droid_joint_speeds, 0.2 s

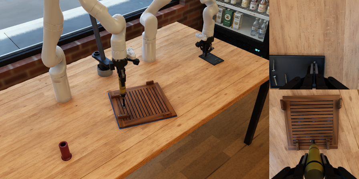R joints 28 17 -8 110 3 52 -152, 368 -116 950, 1 1 -100, 91 -41 1, 33. L joints -77 44 -36 117 47 35 101, 295 637 788, -2 1 -100, -100 5 2, 2. Camera 1337 -752 1770, -64 47 -61, 62 79 -4

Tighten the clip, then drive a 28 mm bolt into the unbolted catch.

[0.01, 0.03, 0.00, 0.03, 0.01, -0.05, -0.02, 0.73, 0.00, 0.00, 0.00, -0.01, 0.00, 0.00, 0.01, 1.00]
